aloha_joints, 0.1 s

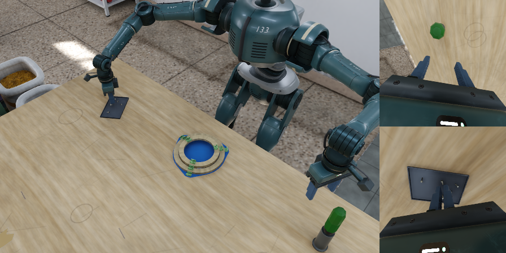R joints 87 56 -111 66 -82 68 42, 517 -453 795, 0 0 -100, -54 -84 0, 7. L joints 99 71 -87 73 -90 101 -113, 462 526 1002, 0 -1 -100, 91 -41 1, 62. Torso joints 357. Base. Camera 1043 619 1759, -48 -51 -72, -70 71 -3
[1.720, 1.244, -1.518, 1.274, -1.576, 1.768, -1.966, 0.56, 1.511, 0.978, -1.929, 1.152, -1.432, 1.188, 0.727, 0.06, 0.357, 0.000, 0.000, 0.000]

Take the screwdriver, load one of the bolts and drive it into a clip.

[1.810, 1.211, -1.638, 1.070, -1.575, 1.747, -2.168, 0.56, 1.536, 0.977, -1.961, 1.157, -1.415, 1.183, 0.727, 0.08, 0.354, 0.000, 0.000, 0.000]
